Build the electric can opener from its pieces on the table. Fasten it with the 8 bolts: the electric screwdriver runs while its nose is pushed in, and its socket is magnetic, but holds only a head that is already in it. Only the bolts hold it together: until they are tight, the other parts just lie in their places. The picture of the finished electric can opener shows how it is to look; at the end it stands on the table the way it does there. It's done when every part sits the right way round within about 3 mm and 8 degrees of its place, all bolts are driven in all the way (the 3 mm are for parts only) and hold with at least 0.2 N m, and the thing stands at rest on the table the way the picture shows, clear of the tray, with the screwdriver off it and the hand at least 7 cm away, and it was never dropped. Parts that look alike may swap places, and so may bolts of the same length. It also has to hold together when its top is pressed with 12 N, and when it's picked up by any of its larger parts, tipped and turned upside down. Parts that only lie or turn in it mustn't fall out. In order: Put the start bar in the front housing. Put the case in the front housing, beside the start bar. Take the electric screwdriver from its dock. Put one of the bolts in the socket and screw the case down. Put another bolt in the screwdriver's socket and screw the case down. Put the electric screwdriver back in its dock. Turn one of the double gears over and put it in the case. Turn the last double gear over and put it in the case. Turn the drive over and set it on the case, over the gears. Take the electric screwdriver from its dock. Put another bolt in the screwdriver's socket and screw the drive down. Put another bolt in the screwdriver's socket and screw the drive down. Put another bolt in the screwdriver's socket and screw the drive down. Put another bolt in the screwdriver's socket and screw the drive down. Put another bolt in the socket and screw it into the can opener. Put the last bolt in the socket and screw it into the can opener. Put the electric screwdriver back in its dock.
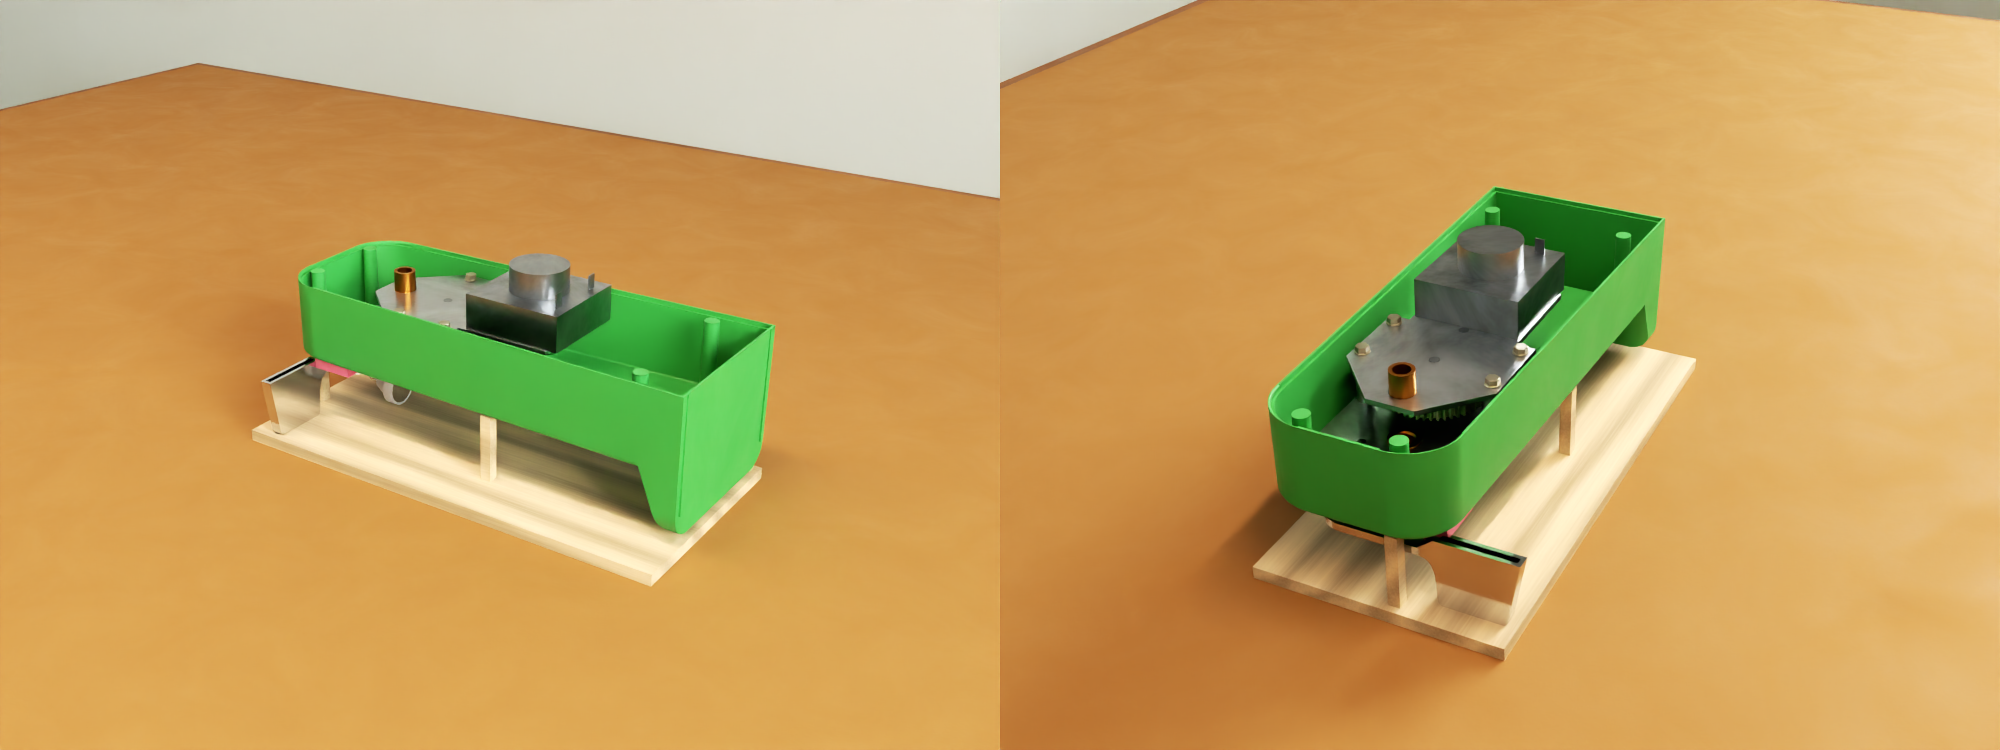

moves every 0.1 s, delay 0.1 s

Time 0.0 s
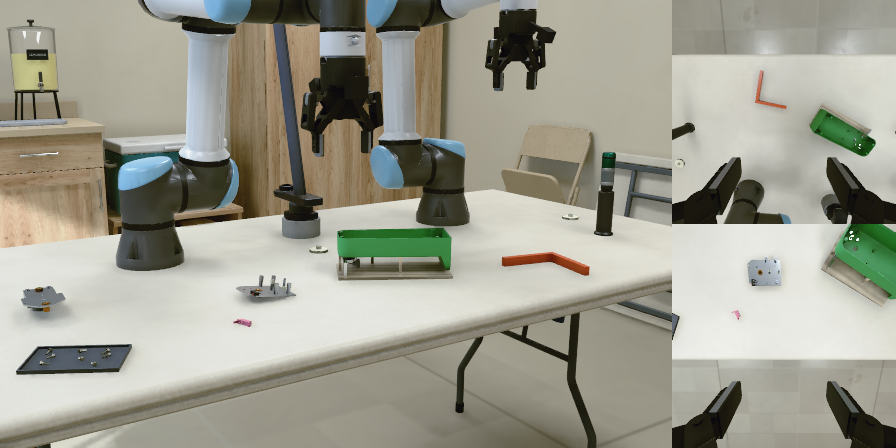C512 R503532564499600500586501551085 L596509649501600500414501449085

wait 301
R499501500
R494507500500504500500
R488516499500510500500
R481526498500516500500
R476533498500520500460
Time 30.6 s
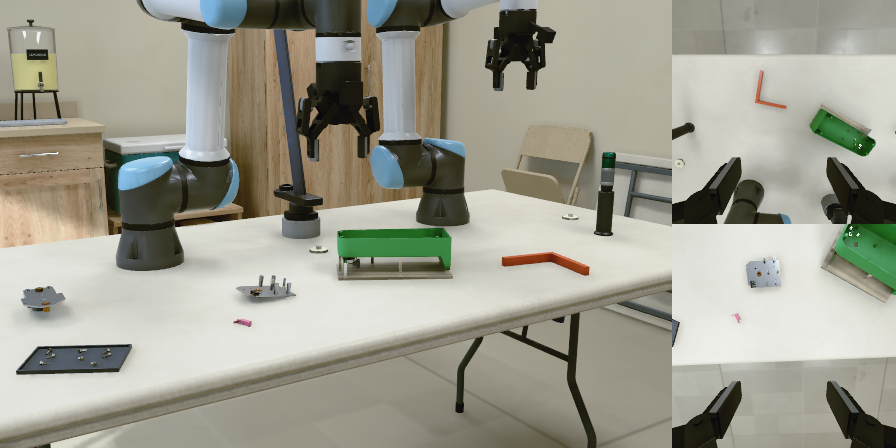C512 R500537564499600500591501542085 L596509649501600500414501449085

R474537499500522500460
R472540498499523500460
R472540498499523500486
R472540499500523500500
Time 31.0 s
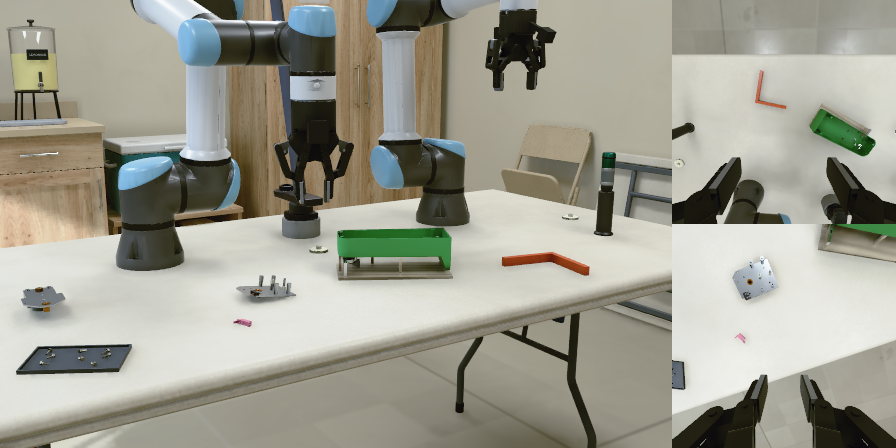C512 R488553563500600500600500509034 L596509649501600500414501449085

R472540498500524500500
R473540497499524500500
R472540498499523501500
R470540499500523501500
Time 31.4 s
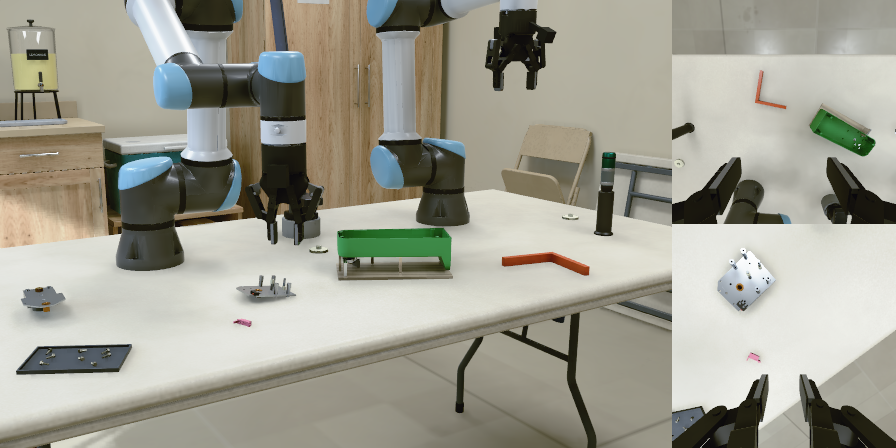C512 R476571562500600500596500473034 L596509649501600500414501449085

R471537499500522500500
R475534498499520500500
R481526498499515500500
R487518499499510500500
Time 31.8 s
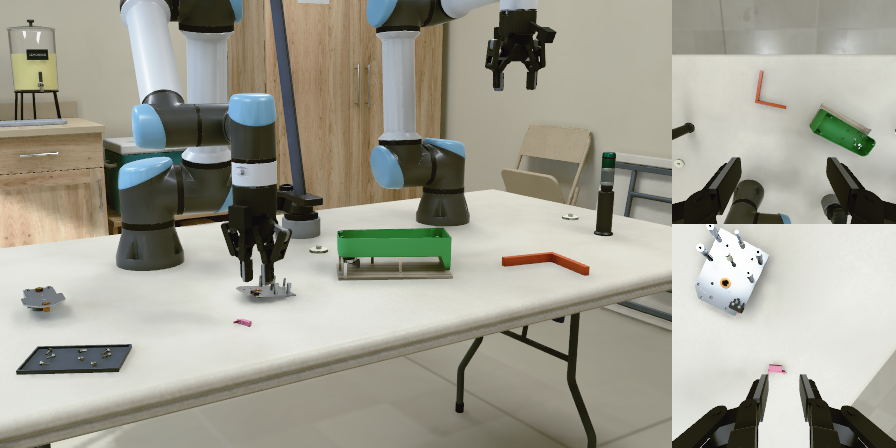C512 R464587561500600500583500444034 L596509649501600500414501449085

R493509500500506501500
R498503500500502501500
hold
hold
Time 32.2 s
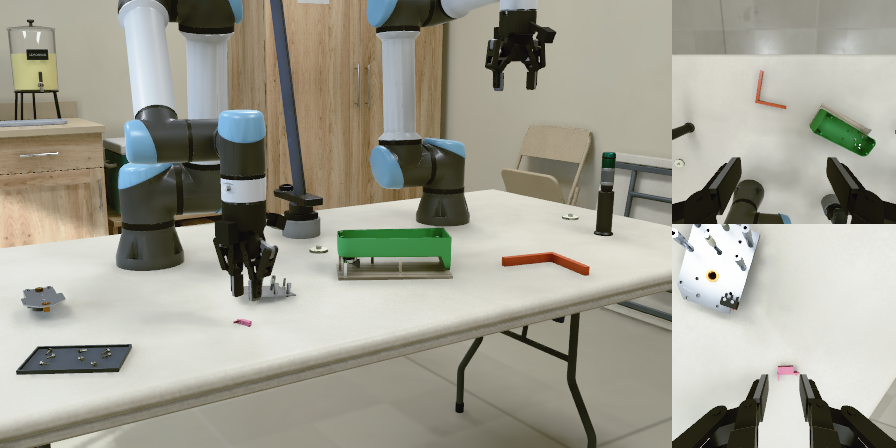C512 R461590561500600500579500438034 L596509649501600500414501449085

hold
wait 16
R500502500
R501508501500499500500
R501515501500498500500
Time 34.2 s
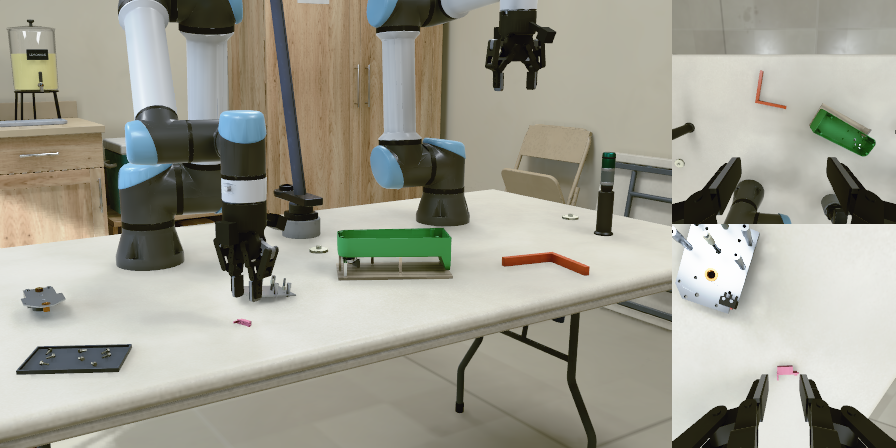C512 R461592561499600500579500439034 L596509649501600500414501449085

R501519500500497500500
R501519500
R501516500
R500512500
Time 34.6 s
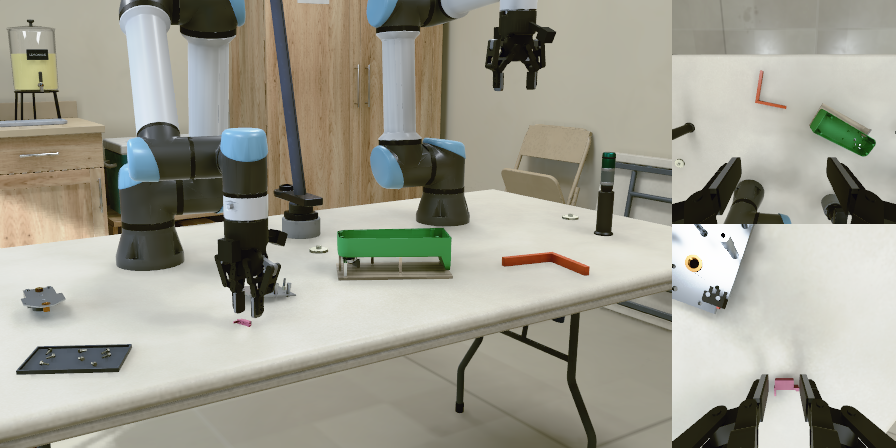C512 R462599561499600500581501441034 L596509649501600500414501449085

R500507500
hold
hold
hold
hold
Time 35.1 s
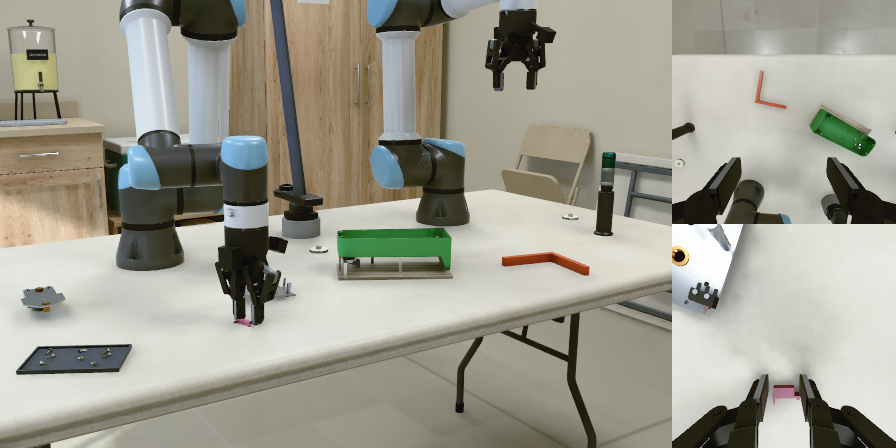C512 R462601561499600500581500441034 L596509649501600500414501449085

hold
hold
hold
R500500500500500500466
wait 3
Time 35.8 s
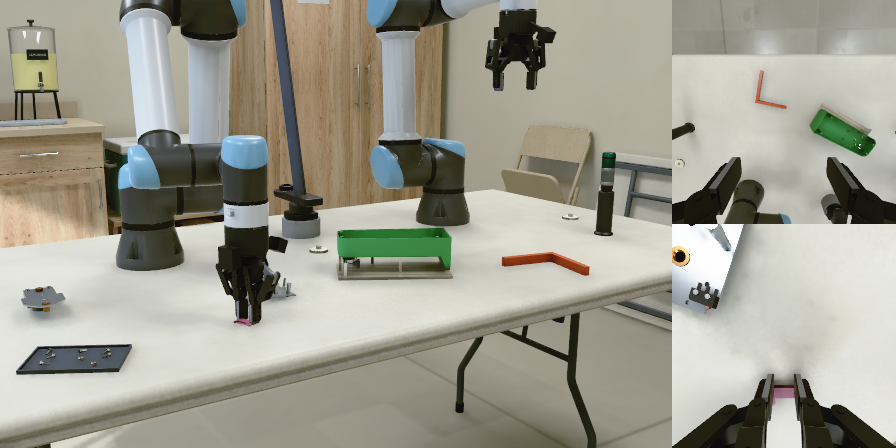C512 R462601561499600500581500441022 L596509649501600500414501449085

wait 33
R500499500
R500491501499499500500
R502482503499497500500
R510476510495490502500
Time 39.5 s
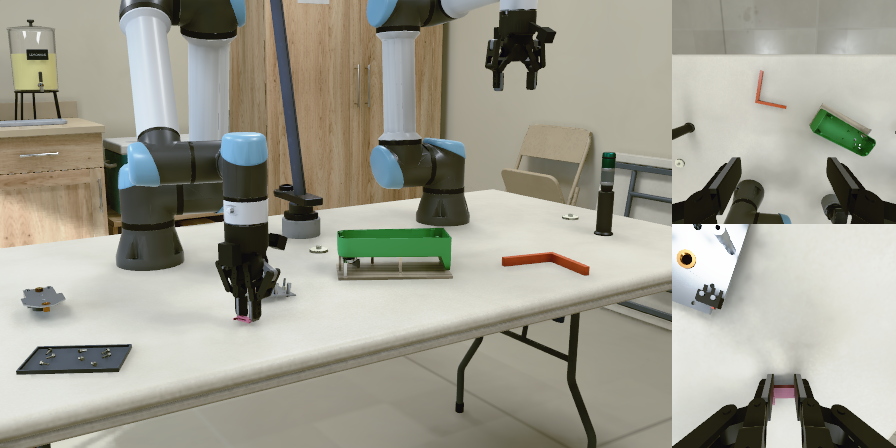C512 R462597561500600499582500443022 L596509649501600500414501449085

R520476519490481504500 L499500500
R527478526486475506500 L492504496500500502500
R530482529484472506500 L483509490499499505460
R532484530483471506500 L473517485499499509460
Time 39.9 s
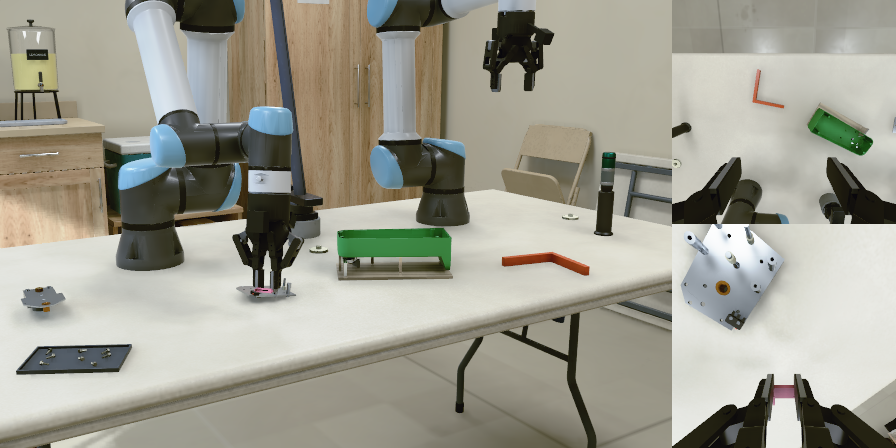C512 R473588572496598479597498475022 L592511647498600499414498449085

R534484530483471506500 L464522481499499512460
R536484532482471506500 L459525478499498514460
R535484532482472506500 L458523477499497515471
R535484532481474505500 L456524477500498515500
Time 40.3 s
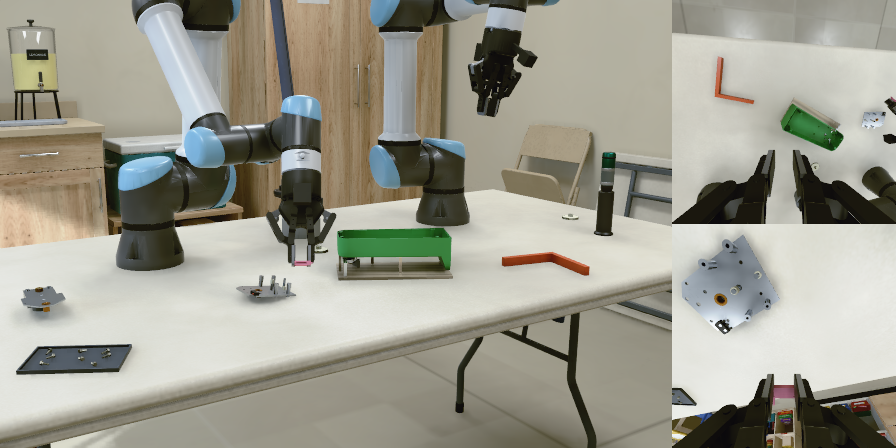C512 R488580586502588453598507517022 L575521637479598498418481447016

R535484531481474505500 L454525476501498515500
R536483532481475505500 L453526476501497515500
R537483532481476504500 L453526476501497515500
R536483531480478504500 L455524476502497515500
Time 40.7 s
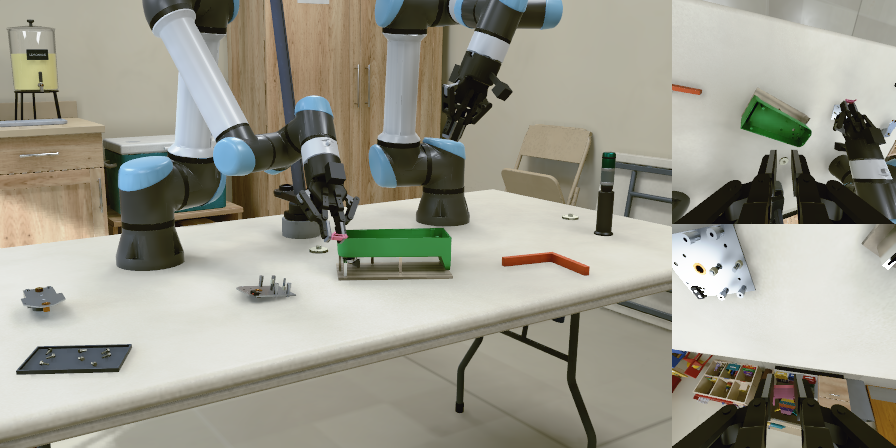C512 R504572601518572433584524548022 L555532627459591500425466443016

R535483531480479503500 L457523476503497515500
R533484530482482502500 L459523478503497514500
R531485528483484502500 L462524481502498512500
R525488522486488501500 L471522488501499508500
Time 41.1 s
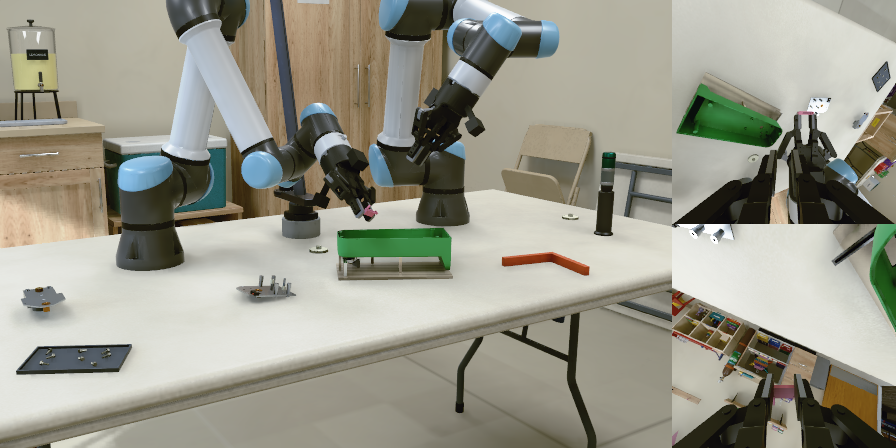C512 R517565614535553423568542560022 L537543617443582502434456439016

R518492517490491500500 L481519495500499504500
R510497509 L490511499
L496505500500499501500
R501501499500499500500
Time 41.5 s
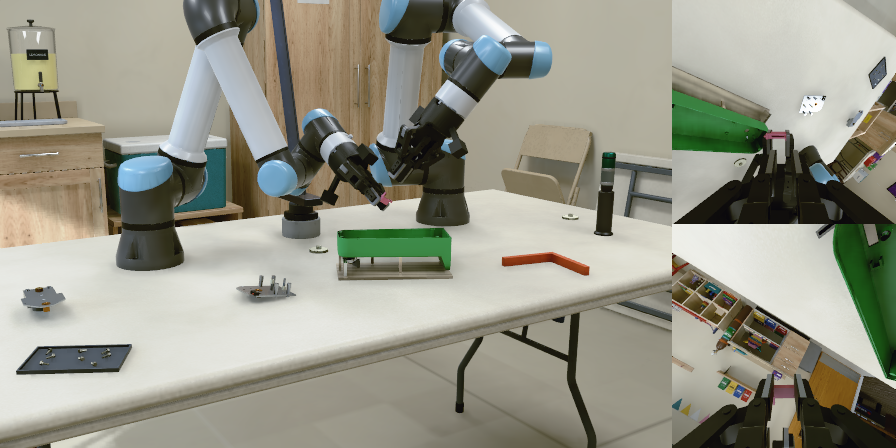C512 R522562619541546422563548561022 L532548616440580502436454438016

hold
hold
hold
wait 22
L496505500499500500500
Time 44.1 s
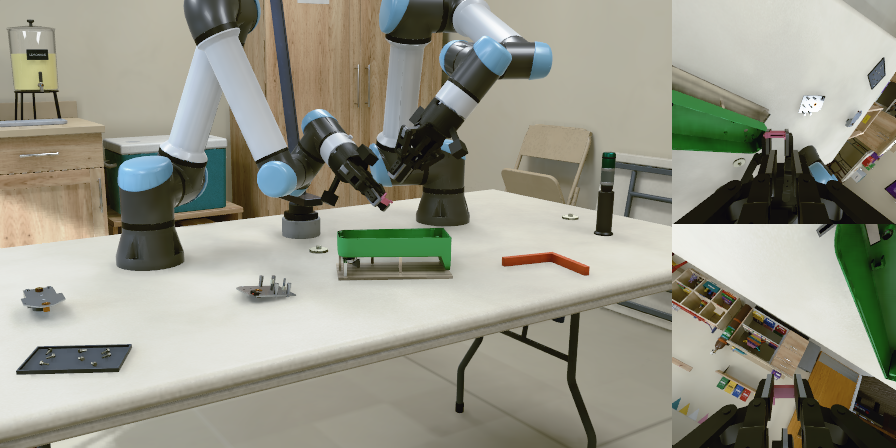C512 R522562619542546422562548562022 L532548616440580502437454438016

L492511500499499500500
L490514500
L489513500
L491510500
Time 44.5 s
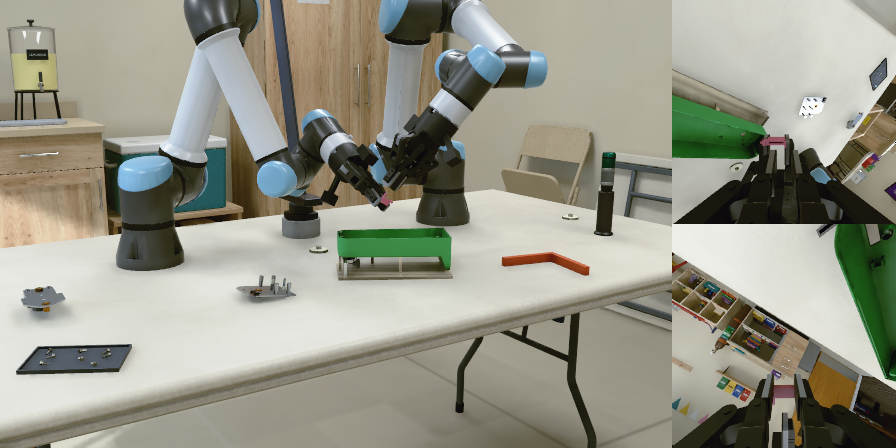C512 R522562619542546422562548562022 L528553616439580501437453438016

L493508500
L496505500
L499502500499500500484
hold
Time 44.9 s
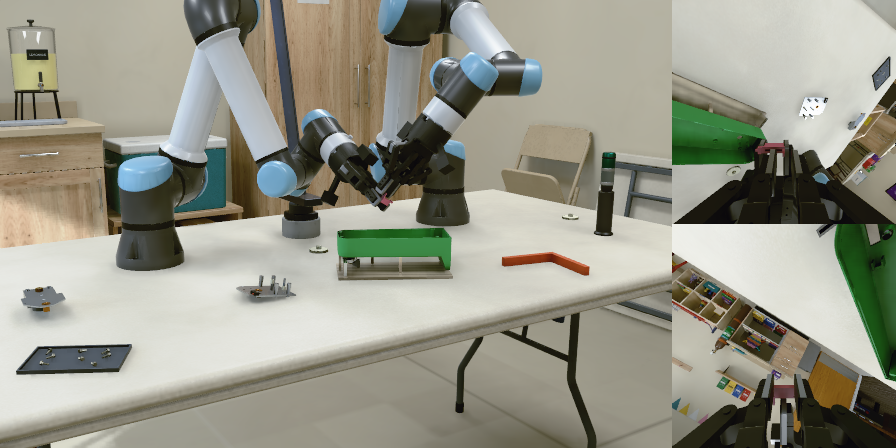C512 R522562619542546422562548562022 L526556616440580501437453438014

L500500500
R501500500500500500500
hold
hold
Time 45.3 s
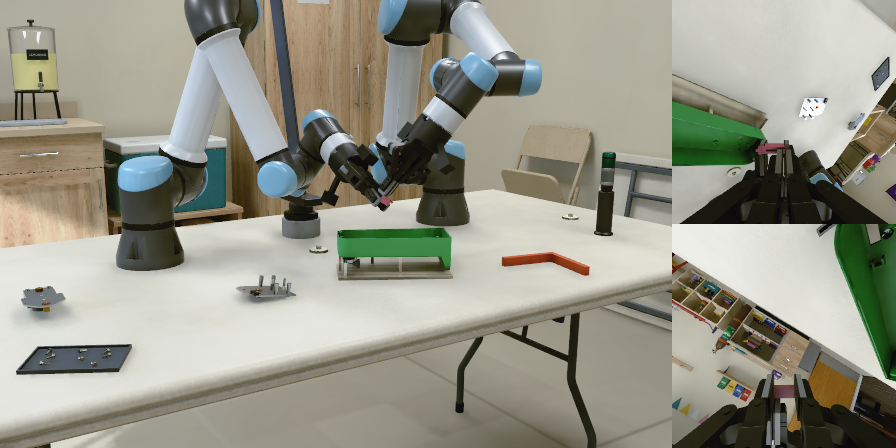C512 R522562619542546422563548561022 L526556616440580500437453438001

hold
R500500500
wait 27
R500500500500500500516
hold
hold
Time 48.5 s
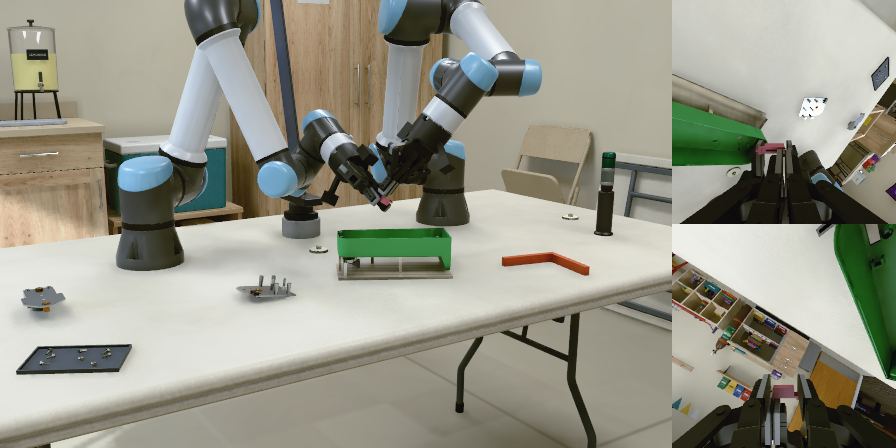C512 R522562619542546422563548561038 L526556616440580500437453438001

hold
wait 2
R499499501
R495496508
R488494513501501501500
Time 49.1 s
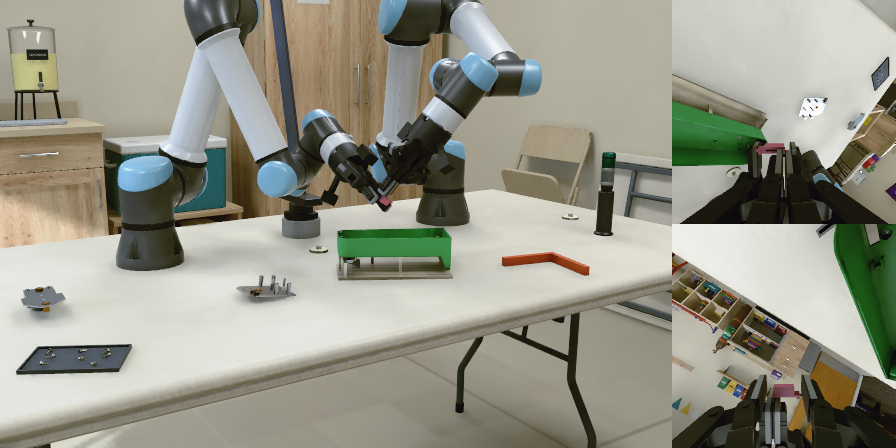C512 R521562620542546422563548561038 L526556616440580500437453438001

R476500508507503506500
R465509498513506511500 L501499501
R460518489518509514500 L503495504498502498500
R458524484521511515500 L503493508494506496500
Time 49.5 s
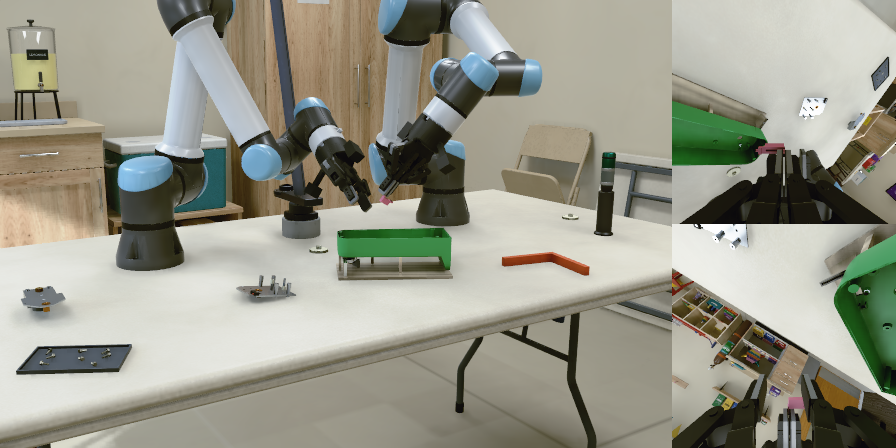C512 R508565620528563427561546564038 L527555617440580500436452439001

R458525483524512514500 L492504518486513493500
R458524483525514512510 L479520528480520490500
R458523483526516510500 L472528533477523488500
R458523483527517508500 L472530533476523488500
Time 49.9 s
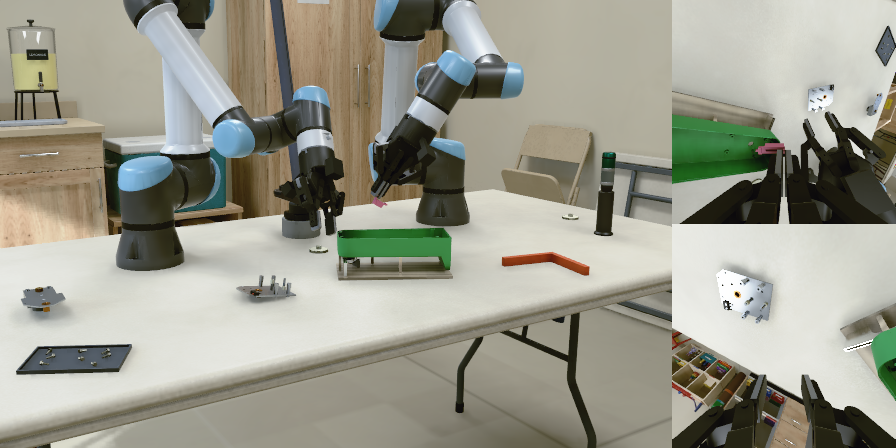C512 R490576612502588452568534565048 L519561627451587493418451472001

R461522483526517506500 L475533529478520489500
R467520484523516505500 L481533522483515492500
R475516488518513504500 L490529512491509496500
R483510491513509502500 L496523505497504498500
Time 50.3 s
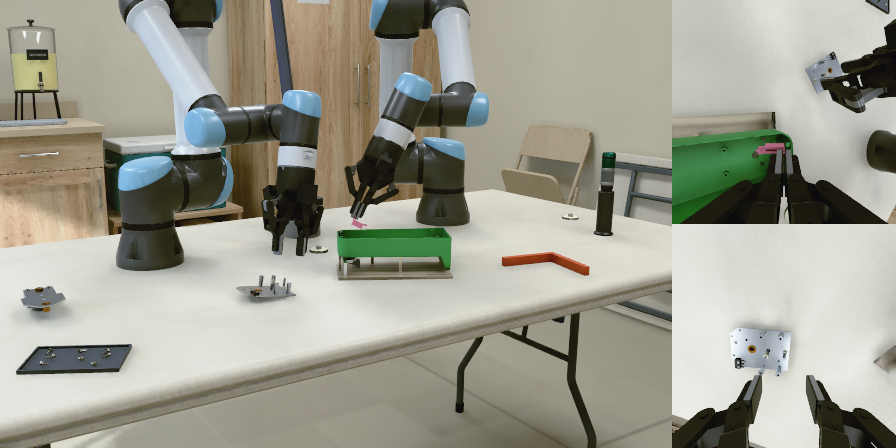C512 R475585605488598485580518557048 L511575636459589481409459504001

R491505496506505501500 L499513501
L500504500
R500500500500500501500
hold
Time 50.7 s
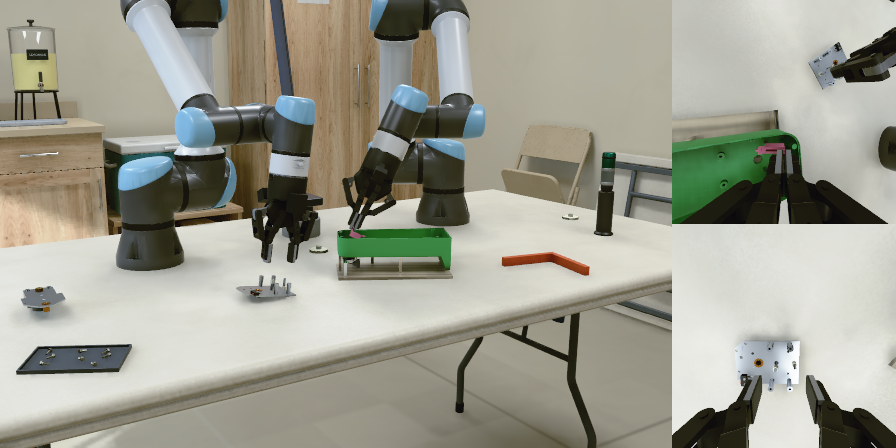C512 R473587604487599492582516554048 L511578637459589481409459505001

hold
hold
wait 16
R500500500 L500502500
L499508499498499501500
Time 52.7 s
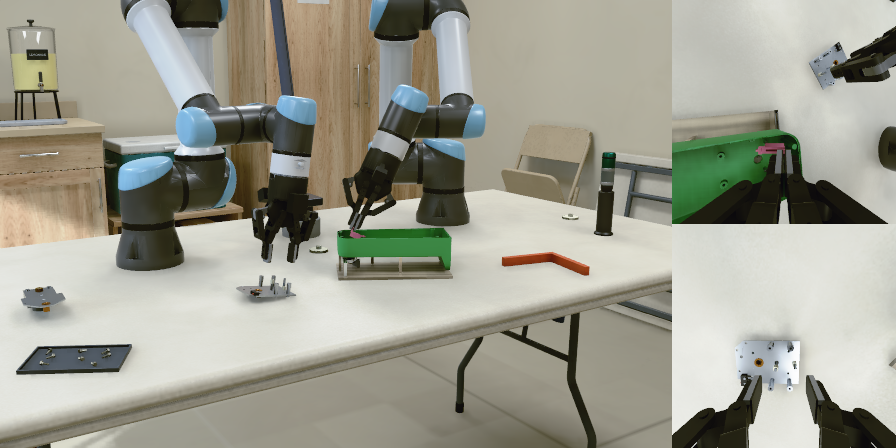C512 R473587604486599491582516555048 L511578636459589481409459505001

L497513498497499503500
L497515498496500503500
L498513498496500502500
L499510499
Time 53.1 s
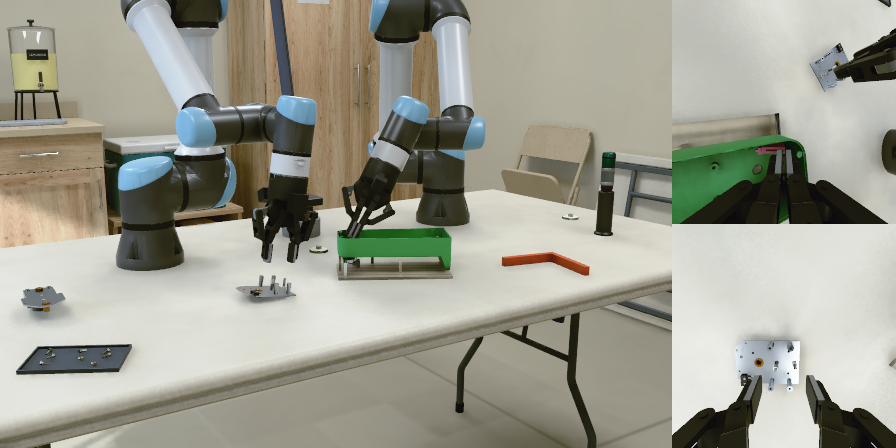C512 R473587604486599491582516555048 L510584636456587477410457507001

L500506499
L500504500
L500502500
L500501500
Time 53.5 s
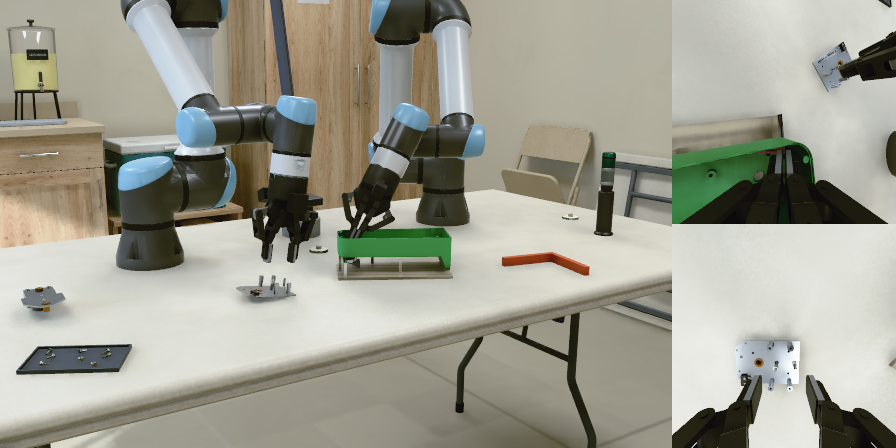C512 R473587604486599491582516555048 L510586636456587476410456507001

L500501500
L500501501
L500501502
L500500502
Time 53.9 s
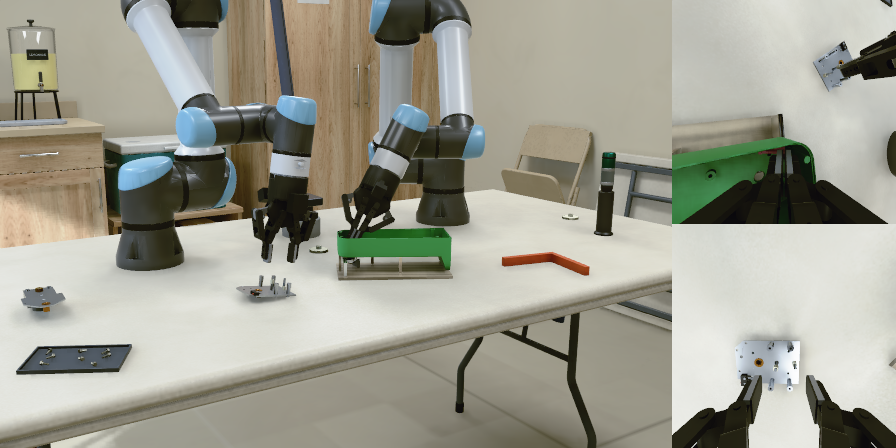C512 R473587604486599491582516555048 L510586636456587476410456507001

L500500503
hold
L500500502501500501500
L500500500503500501500
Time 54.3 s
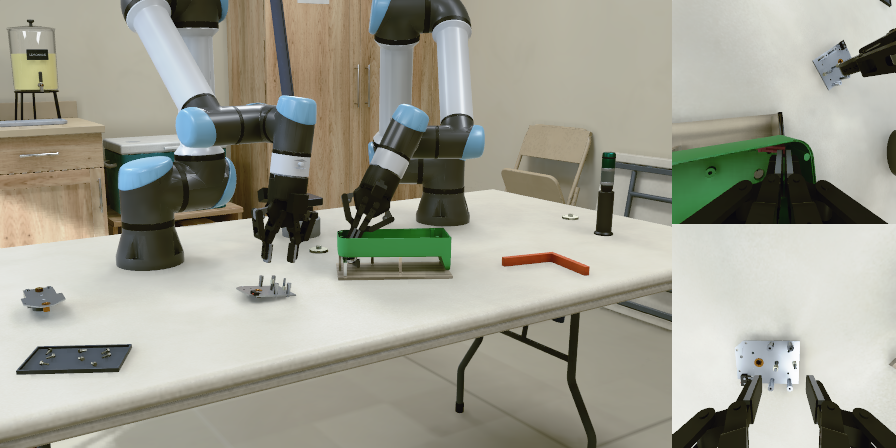C512 R473587604486599491582516555048 L510586637456586476411456507001

L500501499505500500500
L500501498507500500500
L500500497508500500500
L500500497508500500500
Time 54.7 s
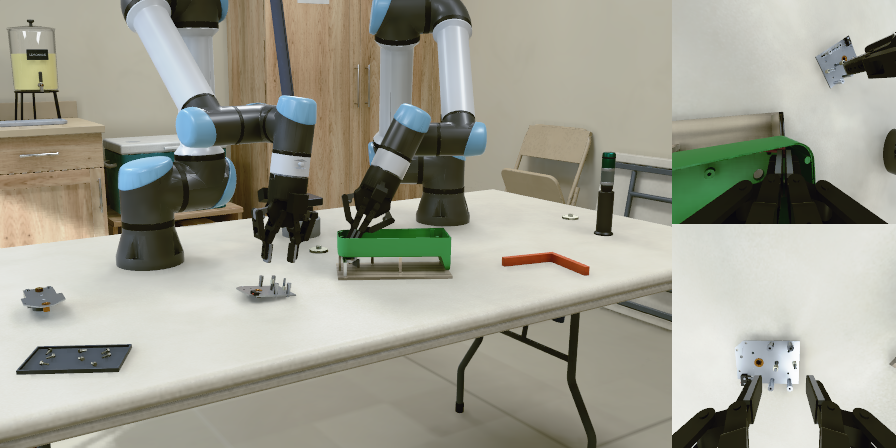C512 R473587604486599491582516555048 L510587636455588484411455503001

L500500496507500500500
L501500497506500500500
L501500498504500500500
L500500498502500500500
